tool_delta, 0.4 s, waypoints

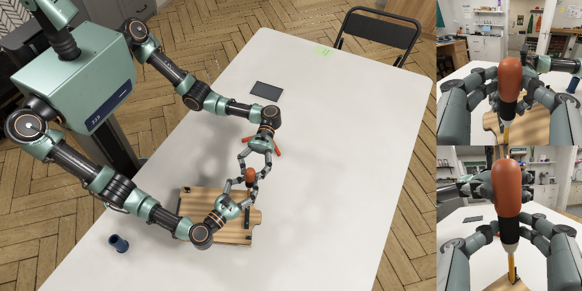R 57 876 434, 66 -3 75, 75 1 -66, 23, tips 0 -20 144, 12 20 146, -12 19 146. L 63 827 443, -37 5 -93, -93 0 37, 27, tips 0 23 144, 12 -21 146, -12 -21 146. Base. Camera 1088, -4 83 56, 100 5 0

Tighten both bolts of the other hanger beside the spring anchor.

R496500500500500500485t500530484i500474488m500473488 L496500500500500500485t500468484i500527488m500527489 B500499500
